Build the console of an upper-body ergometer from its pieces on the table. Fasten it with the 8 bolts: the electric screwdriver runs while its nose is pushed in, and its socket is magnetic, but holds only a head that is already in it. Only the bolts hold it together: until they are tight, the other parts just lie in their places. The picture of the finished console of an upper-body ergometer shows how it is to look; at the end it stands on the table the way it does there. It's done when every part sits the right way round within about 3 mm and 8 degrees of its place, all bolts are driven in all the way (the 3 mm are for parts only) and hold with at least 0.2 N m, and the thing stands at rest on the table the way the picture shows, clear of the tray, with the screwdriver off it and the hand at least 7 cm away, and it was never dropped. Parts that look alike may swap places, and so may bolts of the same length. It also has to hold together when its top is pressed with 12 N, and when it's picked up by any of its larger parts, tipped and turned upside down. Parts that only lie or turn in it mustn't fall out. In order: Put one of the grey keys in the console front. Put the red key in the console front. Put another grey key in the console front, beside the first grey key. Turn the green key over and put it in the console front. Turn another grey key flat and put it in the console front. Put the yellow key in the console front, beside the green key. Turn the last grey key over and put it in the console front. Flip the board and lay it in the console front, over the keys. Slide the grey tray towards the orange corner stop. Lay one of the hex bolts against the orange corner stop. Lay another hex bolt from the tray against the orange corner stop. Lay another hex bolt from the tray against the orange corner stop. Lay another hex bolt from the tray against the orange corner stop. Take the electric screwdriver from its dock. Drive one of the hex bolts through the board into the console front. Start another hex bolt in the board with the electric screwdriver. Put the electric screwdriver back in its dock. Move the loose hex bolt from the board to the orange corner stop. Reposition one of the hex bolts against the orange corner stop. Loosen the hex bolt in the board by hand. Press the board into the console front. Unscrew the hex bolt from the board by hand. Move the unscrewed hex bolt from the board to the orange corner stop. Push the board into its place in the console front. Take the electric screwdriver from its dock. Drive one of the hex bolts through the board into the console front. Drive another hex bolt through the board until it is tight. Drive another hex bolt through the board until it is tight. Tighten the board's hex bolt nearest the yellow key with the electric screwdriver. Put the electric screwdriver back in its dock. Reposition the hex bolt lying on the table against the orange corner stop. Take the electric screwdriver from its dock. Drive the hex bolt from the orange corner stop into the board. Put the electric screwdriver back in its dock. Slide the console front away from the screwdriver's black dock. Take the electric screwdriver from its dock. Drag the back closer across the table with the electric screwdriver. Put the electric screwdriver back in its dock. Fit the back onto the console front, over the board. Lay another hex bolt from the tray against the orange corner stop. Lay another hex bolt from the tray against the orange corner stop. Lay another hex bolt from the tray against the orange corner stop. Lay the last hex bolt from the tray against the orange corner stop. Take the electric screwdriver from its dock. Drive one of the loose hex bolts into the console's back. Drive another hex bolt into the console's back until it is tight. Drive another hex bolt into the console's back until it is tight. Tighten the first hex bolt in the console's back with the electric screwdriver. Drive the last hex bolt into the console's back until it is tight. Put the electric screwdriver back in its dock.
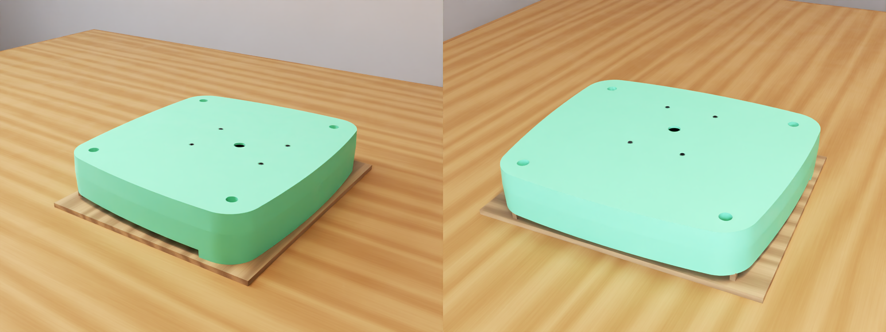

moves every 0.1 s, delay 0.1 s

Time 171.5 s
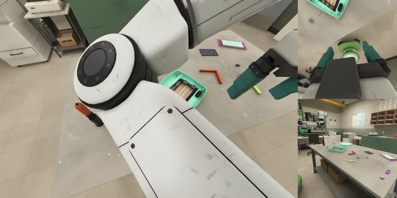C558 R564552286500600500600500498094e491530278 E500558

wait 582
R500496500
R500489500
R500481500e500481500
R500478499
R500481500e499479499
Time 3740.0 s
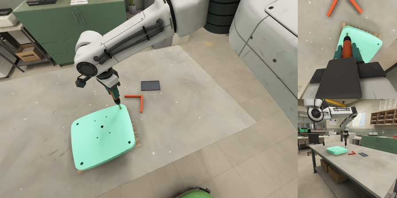C556 R462605321500600499576500435030e541515308 E480556

hold
hold
R500504501
hold
R500504500
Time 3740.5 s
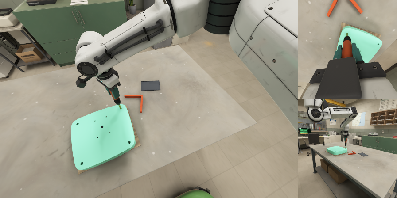C556 R462605321499600499576500435030e541515308 E480556

hold
hold
R501504500
hold
hold
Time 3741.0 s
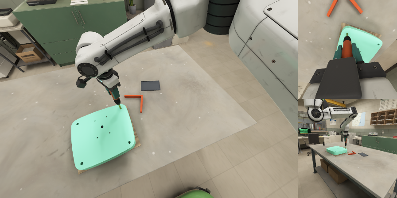C556 R462605321499600499576500435030e541515308 E480556

R500503500
hold
hold
hold
hold
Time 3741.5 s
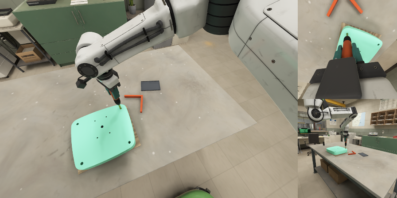C556 R462605321500600499577500436030e541515308 E480556

hold
hold
hold
hold
hold
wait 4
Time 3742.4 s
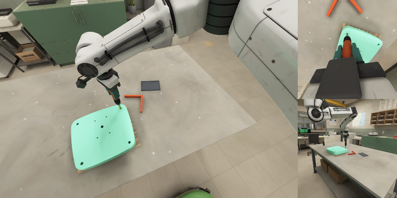C556 R462605321500600499576500435030e541515308 E480556

hold
hold
R501502500
R501500500
R501498500
R501497500
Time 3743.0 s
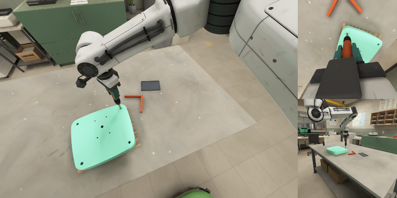C556 R462605321499600499576500435030e542515308 E480556

R501495500
R500490500
R502484502e501489498
R505483506
R509484511
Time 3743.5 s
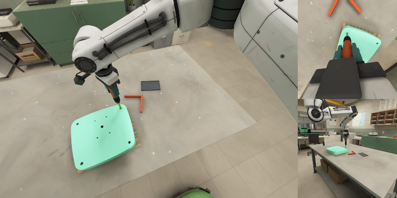C556 R463600321498600498576500435030e543512308 E480556

R510487513
R507490509
hold
hold
hold
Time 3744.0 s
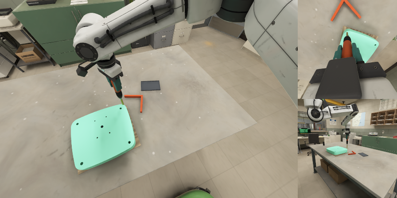C556 R466596325499600500576500435030e546509308 E480556

hold
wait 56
R499494499500497500500
R497486497500492500500
R494482495500484500500e497492498
R491485492500474500500
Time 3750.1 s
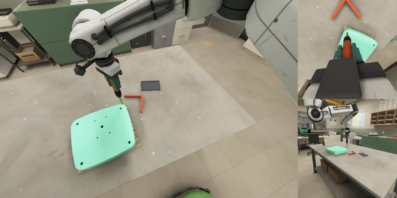C556 R465592324499600500583500444030e545508307 E480556

R489488490500467500500e493499498
R488490489500465500500
R488490489500465500500e492501499
R488491489500465500500
R489493489500465500500
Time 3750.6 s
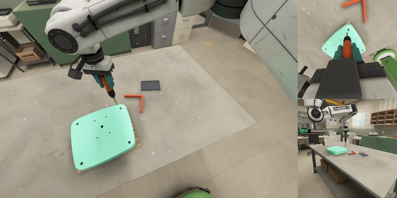C556 R459587320500600499600500496030e542508307 E480556

R488494490500465500500e491503499
R488495491500465500500
R488497490500464500500
R488499490500464500500e490505498
R488499490500465500500
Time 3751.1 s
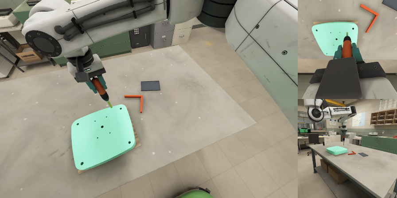C556 R447582317500600499578500563030e532508310 E480556

R488498490500465500500
R488499489500465500500e490505498
R488499490501465500500
R487499490501465500500
R488499491500465500500e489505497
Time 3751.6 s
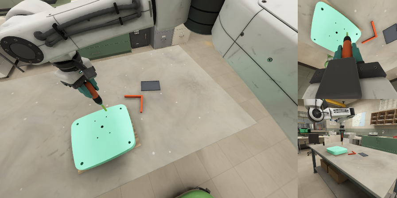C556 R446586309500600500532500595030e532514306 E480556

R488499490500465500500
R487498490500465500500e488504496
R487498490500464500500
R487498490500464500500e488503496
R488499491500465500500
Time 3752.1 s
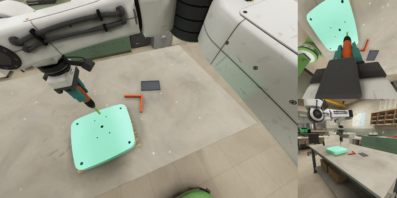C556 R439585304500600500463500593030e524517304 E480556

R488500490500465500500
R489501489500465500500e489504496
R489499489500465500500
R489498490500466500500
R490499492500472500500
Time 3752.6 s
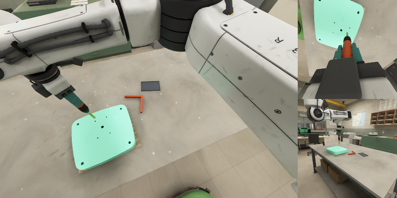C556 R428583302500600500415500553030e513517305 E480556

R493498494500479500500e493500496
R496498497500487500500
hold
hold
hold
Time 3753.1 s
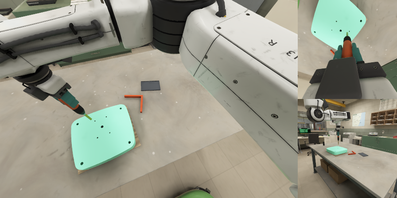C556 R431586297500600500406500534030e516520300 E480556

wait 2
B500503500
B500507500
B499512500
B499517500
B499522500
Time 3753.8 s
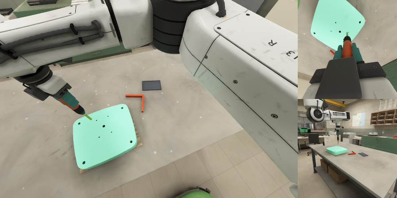C556 R423581300500600500406500533030e508516304 E480556

B499527500
B498532500
B498536500
B498540499
B498544499
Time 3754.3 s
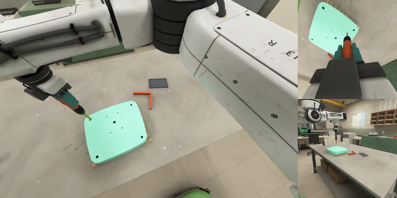C556 R424581296500600500406500533030e510516301 E480556

B497547500
B497550500
B497553500
B497555500
B497556500
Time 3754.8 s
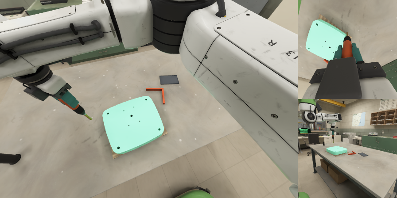C556 R423583298500600500406500533030e506517301 E480556

B497558500
B497559500
B497560500
B497560500
B497559499
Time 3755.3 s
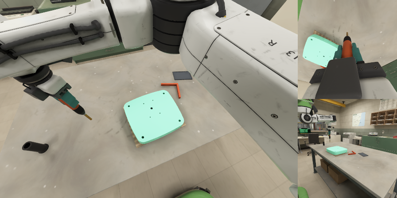C556 R425582299500600500406500534030e510516303 E480556

B497558500
B497556500
B497554500
B497553500
B497550500
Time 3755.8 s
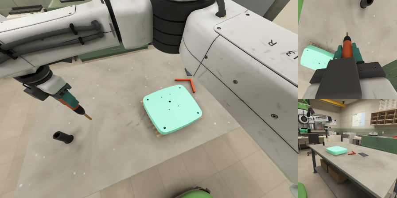C556 R425583300500600500406500533030e510517304 E480556

B497547500
B498543500
B498539499
B498535500
B498531500
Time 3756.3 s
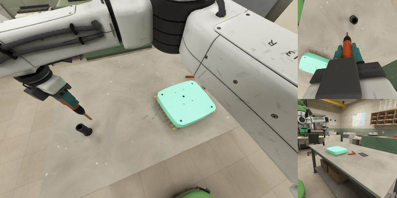C555 R423581298500600500406500533030e509516302 E480556

B499527500
B499522500
B499517500
B499512500
B500506500
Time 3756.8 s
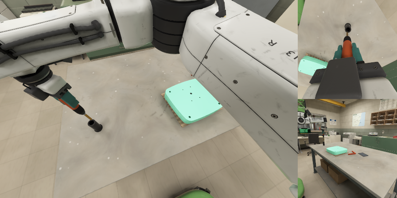C556 R430582301500600500406500533030e516516305 E480556

hold
hold
hold
hold
hold
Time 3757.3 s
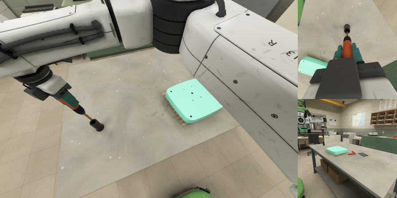C556 R424582300500600500406500534030e510517304 E480556

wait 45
R500502499
R500512498
R499521497
R499526498
R500526499
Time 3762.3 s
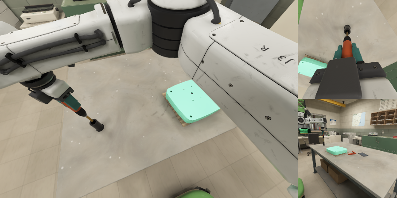C556 R424587300500600500406500534030e510520304 E480556

R500527500e499514500
R500527500
R500526500
R501526499
R500521500e499510499
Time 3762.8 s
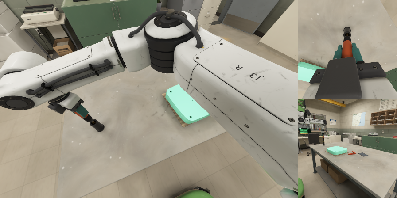C556 R425603300500600500406500535030e510530303 E480556

R500515500
R501507500
hold
R500499500
hold
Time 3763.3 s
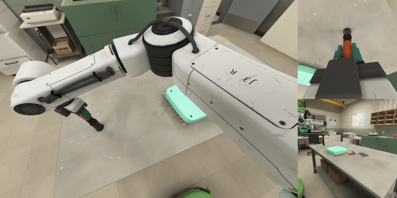C556 R424608300500600500406500534030e508531304 E480556

hold
R500500500
R500501500
R500503500
R500503499
R500503499
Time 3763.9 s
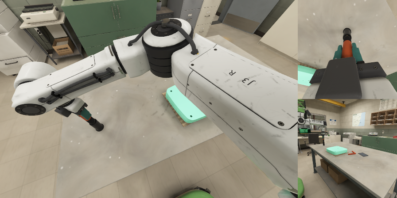C556 R424609300500600500406500534030e508532304 E480556

R500503500
R500503500
R500499500
hold
hold
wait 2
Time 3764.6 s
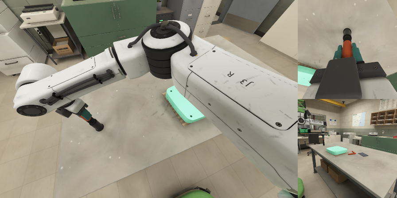C556 R424610300500600500406500534030e508532304 E480556

hold
R500499500500500500515
R500500500500500501514
hold
hold
R500500499
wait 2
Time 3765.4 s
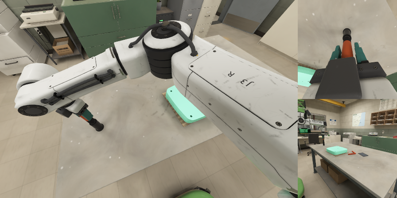C556 R424610300500600500406500534044e508533304 E480556

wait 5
R500499500
R500492500
R501482501
R501471501
R500463501e502478501
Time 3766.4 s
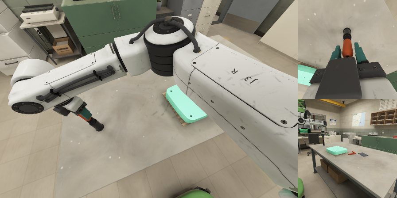C556 R424604300499600500406499534044e509529304 E480556

R500459500
R500460499
R500470499
R500477499
R500487500
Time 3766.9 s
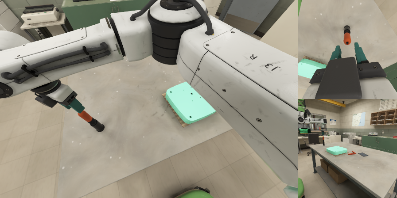C556 R425588300499600500406499535044e511522304 E480556

hold
R500499500
Re499496498
hold
hold
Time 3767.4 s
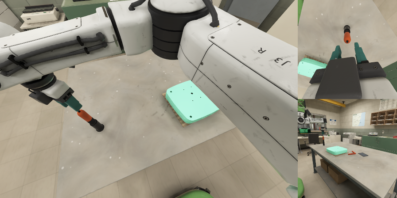C556 R425585300500600500406500535044e511519304 E480556

hold
hold
hold
hold
hold
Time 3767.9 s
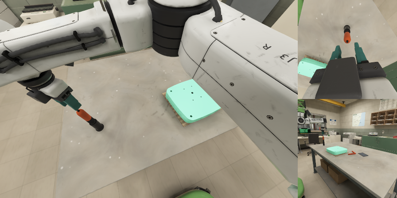C556 R424585300500600500406500534044e510518304 E480556

hold
hold
hold
hold
hold
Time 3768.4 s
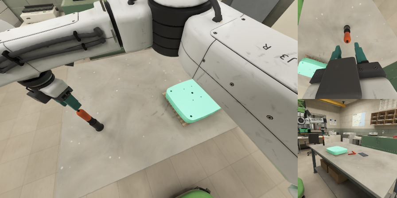C556 R424585300500600500406500534044e510518304 E480556

done
